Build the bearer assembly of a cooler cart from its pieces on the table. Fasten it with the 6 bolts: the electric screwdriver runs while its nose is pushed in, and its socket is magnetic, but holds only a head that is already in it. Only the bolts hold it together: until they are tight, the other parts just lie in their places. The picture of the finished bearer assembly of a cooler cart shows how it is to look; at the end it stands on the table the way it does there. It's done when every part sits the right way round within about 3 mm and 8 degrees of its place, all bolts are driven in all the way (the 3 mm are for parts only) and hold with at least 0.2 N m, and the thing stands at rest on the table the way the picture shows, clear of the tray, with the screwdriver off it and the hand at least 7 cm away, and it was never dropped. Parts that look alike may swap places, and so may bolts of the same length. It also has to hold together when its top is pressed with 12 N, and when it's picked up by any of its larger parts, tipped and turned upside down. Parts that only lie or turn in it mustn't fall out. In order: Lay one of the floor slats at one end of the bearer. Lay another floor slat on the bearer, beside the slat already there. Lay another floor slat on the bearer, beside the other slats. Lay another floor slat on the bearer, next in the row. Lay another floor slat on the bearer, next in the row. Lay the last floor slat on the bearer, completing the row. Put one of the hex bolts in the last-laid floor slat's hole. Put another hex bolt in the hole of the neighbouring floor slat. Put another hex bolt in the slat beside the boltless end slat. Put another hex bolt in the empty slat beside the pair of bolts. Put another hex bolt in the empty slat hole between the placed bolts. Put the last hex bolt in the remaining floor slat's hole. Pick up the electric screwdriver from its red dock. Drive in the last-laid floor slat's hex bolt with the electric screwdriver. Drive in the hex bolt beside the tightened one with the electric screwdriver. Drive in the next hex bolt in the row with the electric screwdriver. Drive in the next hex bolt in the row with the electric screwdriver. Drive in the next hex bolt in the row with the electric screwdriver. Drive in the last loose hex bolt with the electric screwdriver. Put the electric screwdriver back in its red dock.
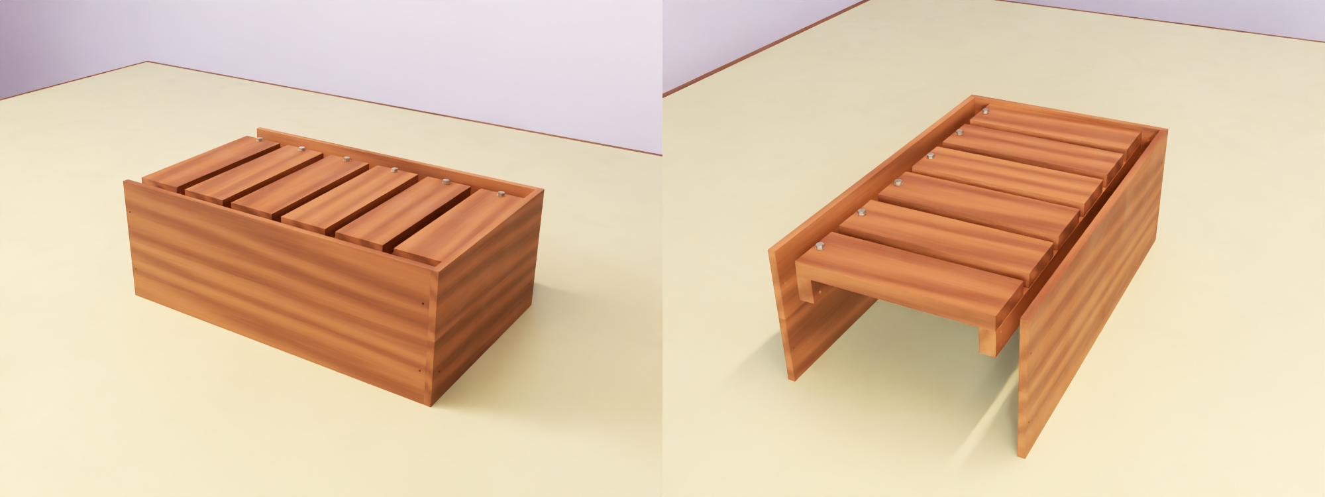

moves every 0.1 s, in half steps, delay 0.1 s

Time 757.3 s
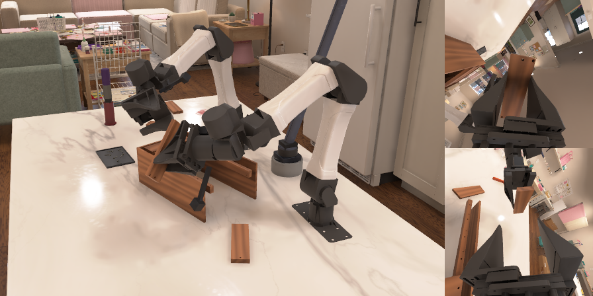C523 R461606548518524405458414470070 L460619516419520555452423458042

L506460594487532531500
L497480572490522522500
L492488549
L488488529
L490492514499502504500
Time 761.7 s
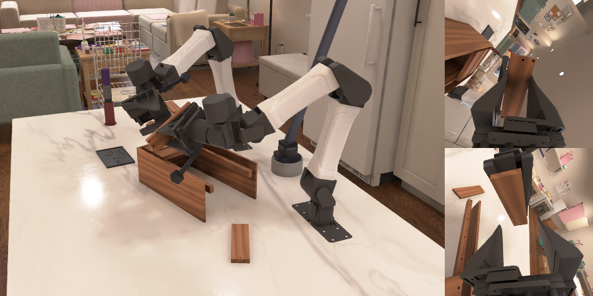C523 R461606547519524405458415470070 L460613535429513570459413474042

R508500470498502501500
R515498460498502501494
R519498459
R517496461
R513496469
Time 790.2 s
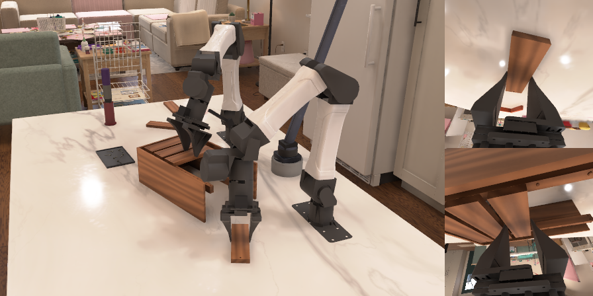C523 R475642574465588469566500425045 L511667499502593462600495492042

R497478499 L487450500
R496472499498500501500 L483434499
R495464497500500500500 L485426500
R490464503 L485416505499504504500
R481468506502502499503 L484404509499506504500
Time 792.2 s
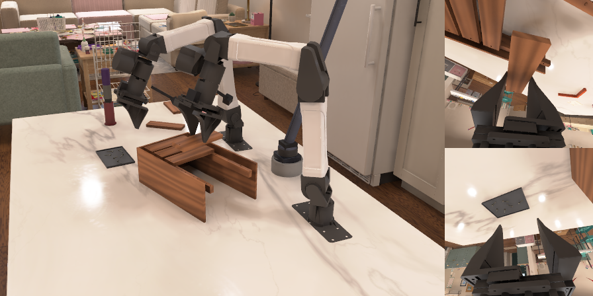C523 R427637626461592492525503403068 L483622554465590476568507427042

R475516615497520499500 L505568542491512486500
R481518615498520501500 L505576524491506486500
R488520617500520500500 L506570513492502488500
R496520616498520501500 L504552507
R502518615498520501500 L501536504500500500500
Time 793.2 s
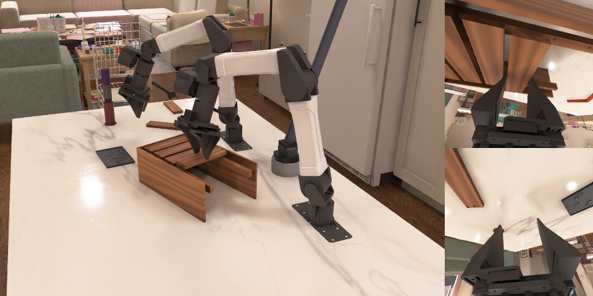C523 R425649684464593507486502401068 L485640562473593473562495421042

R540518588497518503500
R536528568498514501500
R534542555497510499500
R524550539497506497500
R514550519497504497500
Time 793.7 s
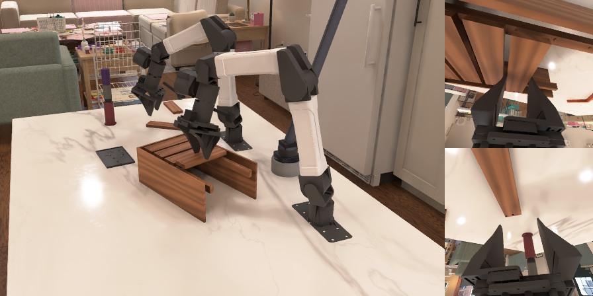C523 R433656702466593511473501404068 L485640562473593473562495421042

R508542506
R506532500
hold
hold
R504512499
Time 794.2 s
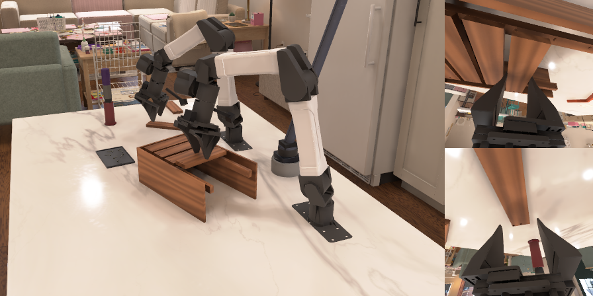C523 R434661704467594511471501404068 L485640562473593473562495421042

hold
hold
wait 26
L498498501
L497502499503500503500
L500504500505500503500
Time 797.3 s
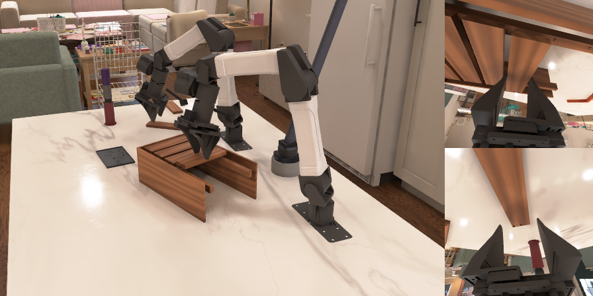C523 R434662704467594511471501404068 L485640562473593473562495422042

L500506500
L498504501
L500506500503500501500
L496506508503500503500
L484508522506500506500
L477510528509500508500
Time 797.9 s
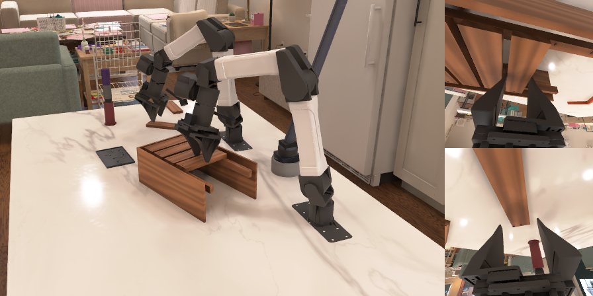C523 R434662704467594511471501404068 L485642562473593474562496421042

L479514525
L489520518505500503500
L499526509501500497500
L503530503500500494500
hold
L504530505
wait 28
L505530503498500494500
L506524486491500492500
L507518469484498490500
L511516467
L510518472489500491500
L509524489496500493500
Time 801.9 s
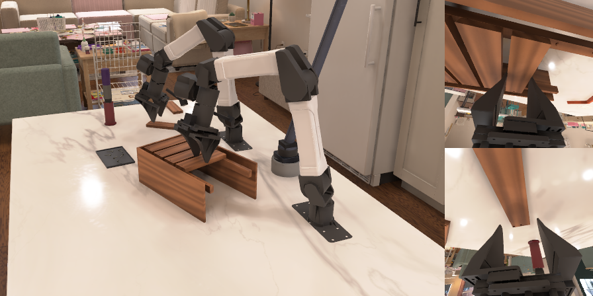C523 R434662704467594511471501404068 L485642561473592472562495422042

L511528503498500492500
L512528505
L511528501498500492500
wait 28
L509526501498500492514
L504514501499500496503
L501502502500500500500
L499500503501500502500
L499500503
hold
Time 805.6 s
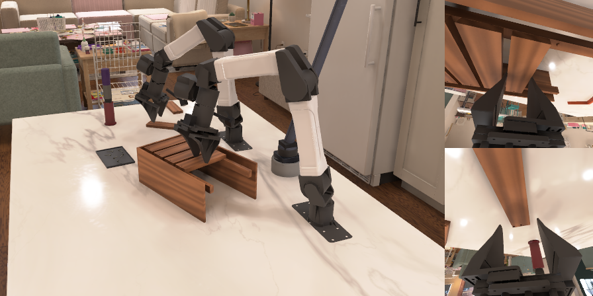C523 R435662704467594511471501404068 L485643562473592473562495421045

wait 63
R500508500
hold
R500510500
R499516498 L499496503
R499524498498498501496 L498490501
R501534497 L498488501500500500500
R503536495 L499484503
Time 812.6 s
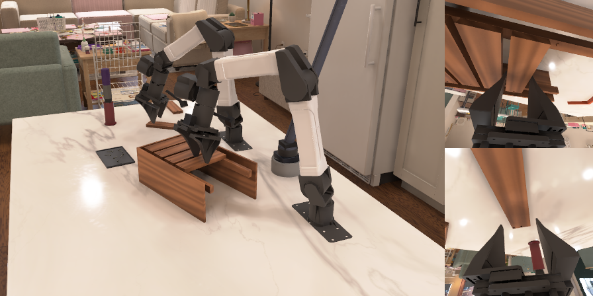C523 R434664704466593511471501404064 L485642562473593473562495421045

R503532497 L497478505502500499500
R502524499497500499472 L495474506504498499500
L489470512508496500500
L477472522520490502508
L452480542538484509500
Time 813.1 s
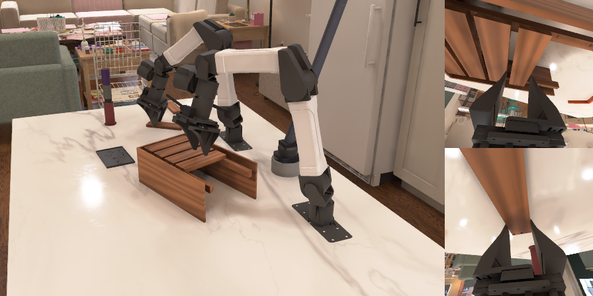C523 R434667704466594511471501404042 L483636564472594478564501423053

R501512497497500499491 L430488559553480515507
L419494565562478517500
L417490563565480515508
L413480558572482516500
L408466556577486518500
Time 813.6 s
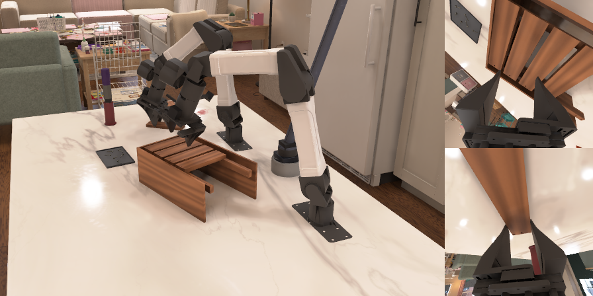C523 R434667704466594511471500404042 L465631579459589521571546446068

L409454545582492521500
L419444529582498523500
L438438509579508524500
L460438492572514524505
L484452482556518520500
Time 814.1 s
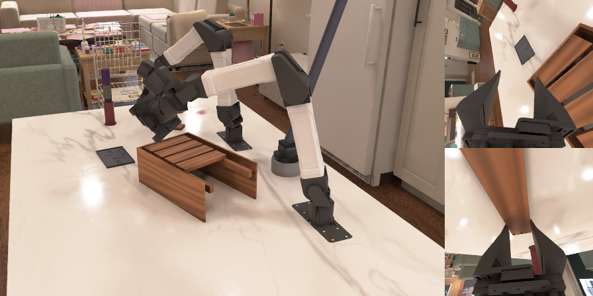C523 R434667704466594511471500404042 L447614585445546570556582490073

L500470479540516515497
L505484484526512509500
L507498487516508504500
hold
L500512494
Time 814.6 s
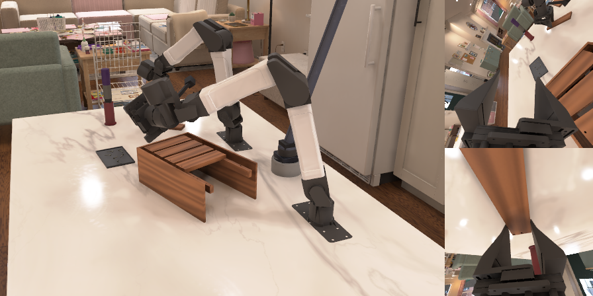C523 R434667704466594511471500404042 L448608581449525582547588502070

L499510496
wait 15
R499500498500500500500
R496480499501498502500
R493464498499500504500
R488448495
R477438488497502511500
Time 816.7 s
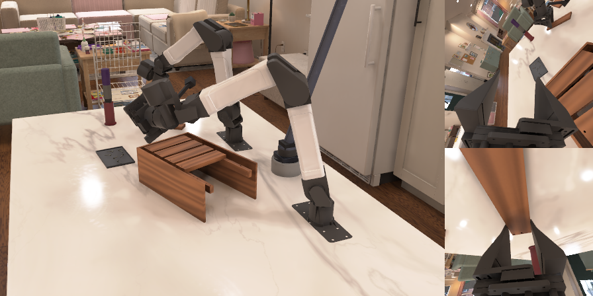C523 R435665703467594509472500404042 L448608581449525582547588502070

R468438478495504516500
R457450455488508521500
R445466431479510525500
R435472411472510530500
R433470397466512533500
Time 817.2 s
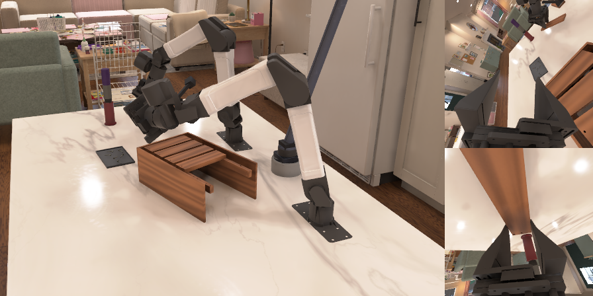C523 R426657693457590502467486407042 L448608581449525582547588502070

R440466387461510529500
R449464382456508526500
R458460383455506522500
R464454377453504519500
R472450383455500516500
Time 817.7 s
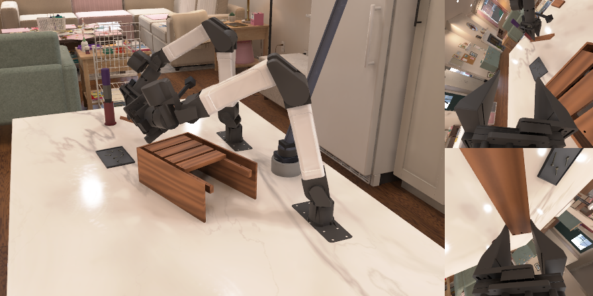C523 R414650667439576478466450421042 L448608581449525582547588502070

R481450391456498514500
R492450394455496510500
R500444385452494507500
R511438379451492503500
R522434380449488499500
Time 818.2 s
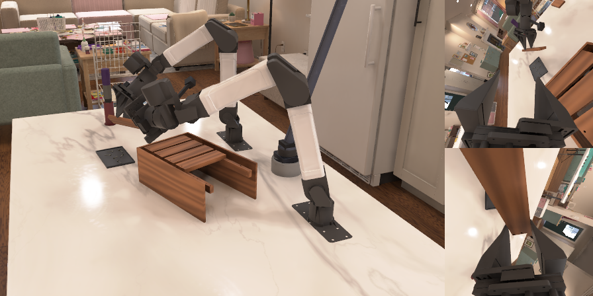C523 R410640640436559451470422445042 L448608581449525582547588502070

R534430385448484495500
R542430391449482491500
R553428394450480488500
R562430401454476485500
R572430407454472481500
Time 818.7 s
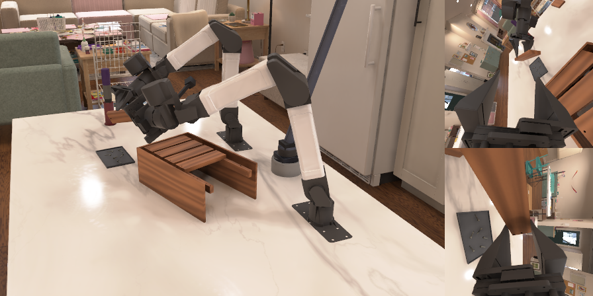C523 R419626614449539424466409476042 L448608581449525582547588502070

R580430413457470478500
R579438423464472478500
R570448436471474482500
R552468446481480485500
R536486453488488487500
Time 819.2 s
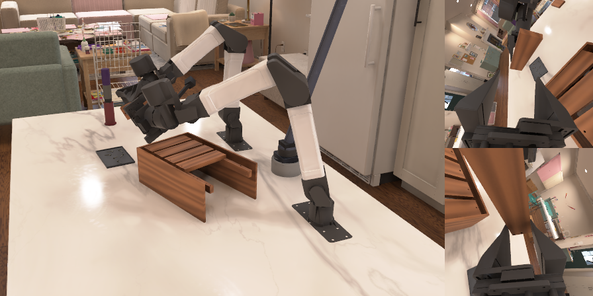C523 R435614596473522406452413493042 L448608581449525582547588502070

R520494462493494492500
R507498475
R500500485497498499500
hold
hold
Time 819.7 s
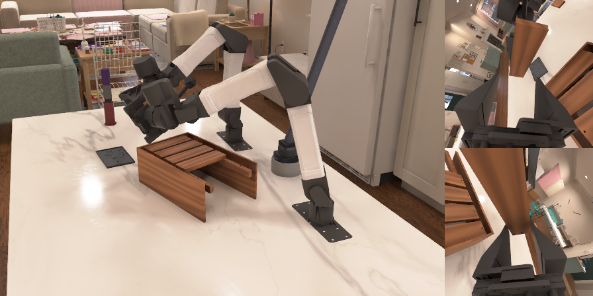C523 R439613590478520405448415494042 L448608581449525582548588502070

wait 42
L498508501
L494502514500502500500
L490498528501500504496
L486496544
L488498550503500501496
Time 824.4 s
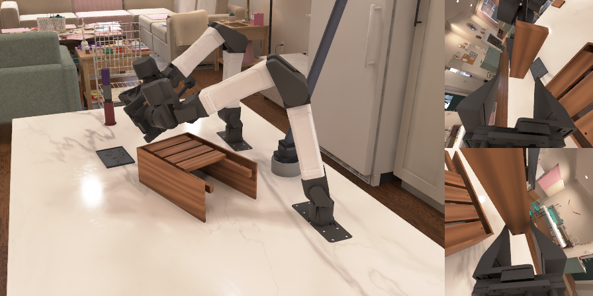C523 R438613589478520405448415494042 L448608584449525582547588502066

L490498543
L490496530501500502474
L491494518
hold
hold
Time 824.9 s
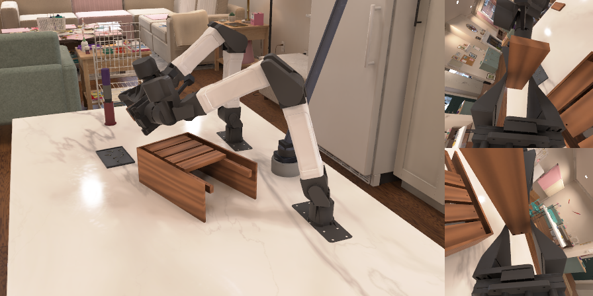C523 R438613590478520405448415495042 L447608591450525583547588502042

L490494509501498504492
hold
hold
hold
hold
hold
hold
hold
R499496496498500501520
hold
hold
R501498497
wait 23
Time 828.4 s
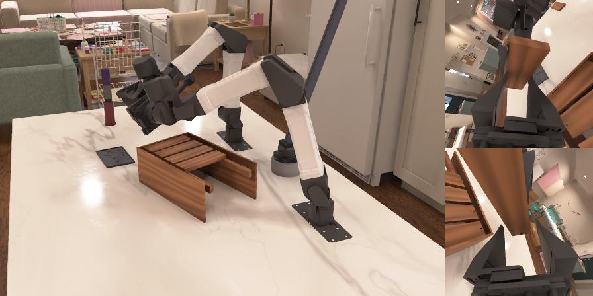C523 R438612590477519405448415495062 L447608591450525583547588502042

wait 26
R500498500
R502496508 L491494505
R503494518 L493494504501500504500
R504496532
R500496548501500502500 L493492504
R491492559501502504500 L499484504497498505500
R477492568504506505500 L502484506490494503500
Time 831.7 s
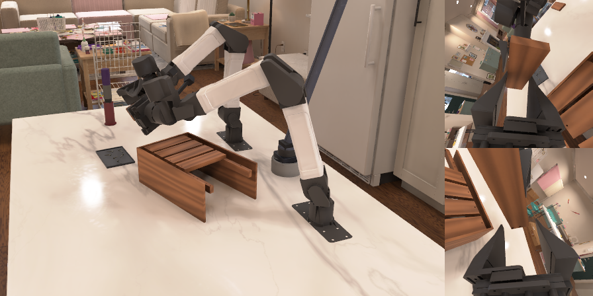C523 R437612598476520405448414495062 L447608591450525583547588502042

R453504573509516503500 L504494507479488498500
R431512576516524504504 L514502504465482494500
R416520580521530506500 L530512495447478491500
R410528588525532505500 L550520480432478492500
R418534594528534502500 L570522462424484490500
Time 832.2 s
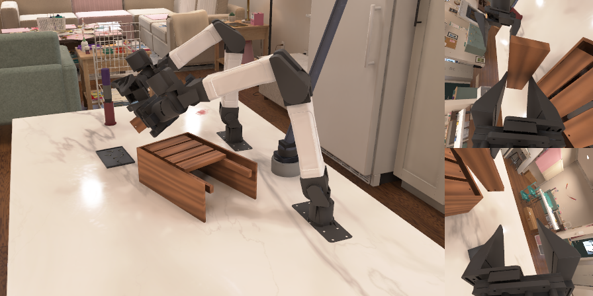C523 R421616616457531415450413494066 L452618590444559559559578479042

R426534600529532499500 L582522446423492488500
R435534608530530497500 L581512437431498488500
R441536614532530496500 L581504435438502490500
R455536619534528494500 L581500431439508492500
R467536623532526490500 L585502423436512490500
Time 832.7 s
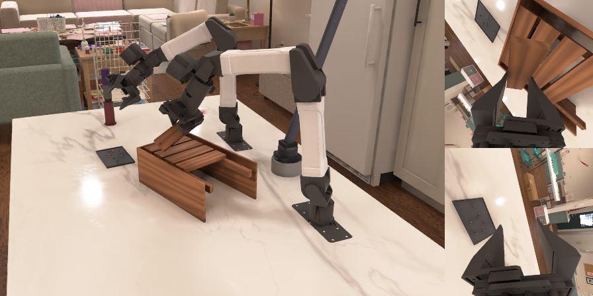C523 R407624642439550439446417485066 L472627575454588512569543442042

R478534626532522488500 L587510415438514488500
R489536627531520486504 L584518413440514489500
R497536626531518484500 L577522418446516489500
R505536630531518480500 L564522430455514489500
R511538639531516478500 L542520452467510494500
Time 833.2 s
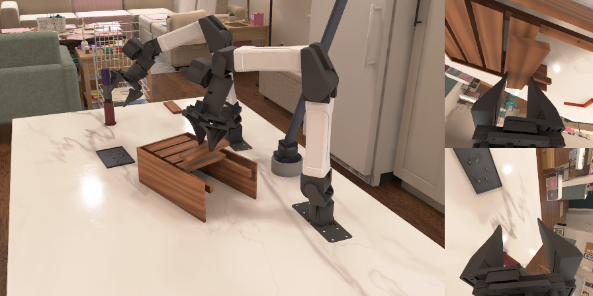C523 R404632672438570465434429475070 L490633556464589474563503423042

R517542643530514474500 L525520471479508498500
R524544637527512473500 L514520485
R529542629525508471503 L506518492
R540540622520506471500 L501510496
R547538617518506471494 L499502498
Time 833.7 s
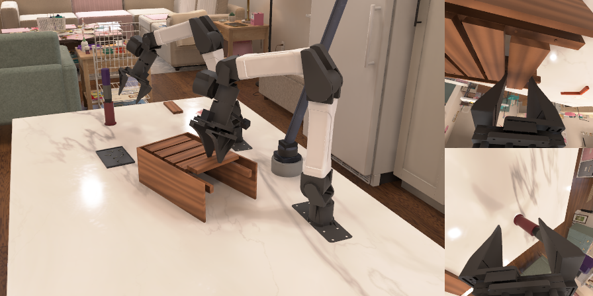C523 R410641704452587487419451468073 L494639552465588467561494421042

R556538614516504470500
R563536610515502468500 L497496499
R573534607513500467500
R581532599508498466500
R588532596506498465500
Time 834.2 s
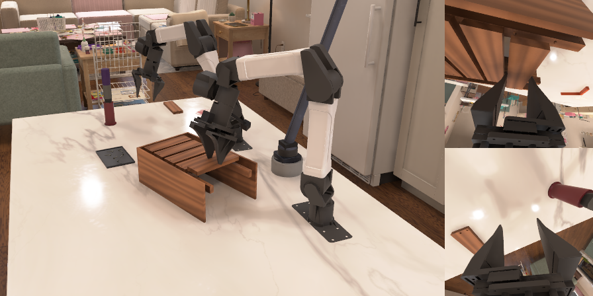C523 R425648729475597499409476465067 L494639552465588467561494421042

R594530588504496465500
R598528579501496468500
R592530568497496471500
R575534554497496476500
R555540535499496482500
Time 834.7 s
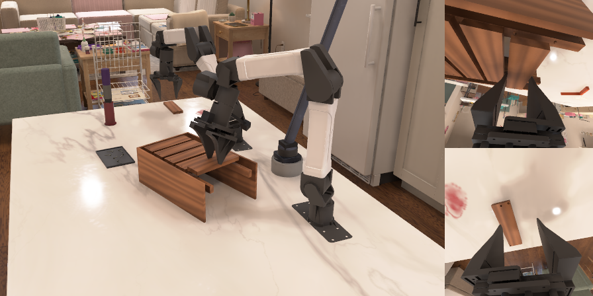C523 R446654747498600500407498462067 L494639552465588467561494421042

R536546520498498488500
R521548508498498492500
R513542500
R510532499
hold
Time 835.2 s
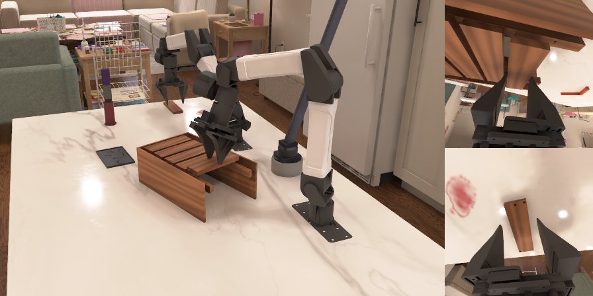C523 R450660749502600500408502462067 L494639552465588467561494421042

hold
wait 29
L497498497
L496502493499500504500
L496506493
L494508495499500504500
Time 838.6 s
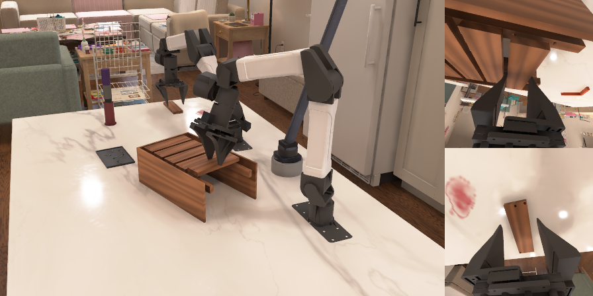C523 R450661749502600500408502462067 L494640552465588467561494421042

L497510497499498503500
L499510498498500501500
L492510507501500504500
L479508519506498506500
L475510522507498508500
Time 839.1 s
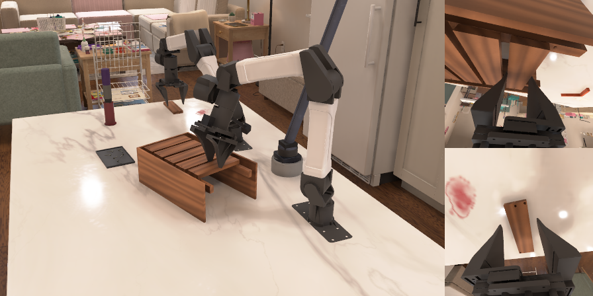C523 R450661749502600500408502462067 L494642553465588467561495421042

L481512519
L491516511503500501500
L501522504499500496500
L505524503
L503522503501500496500
hold
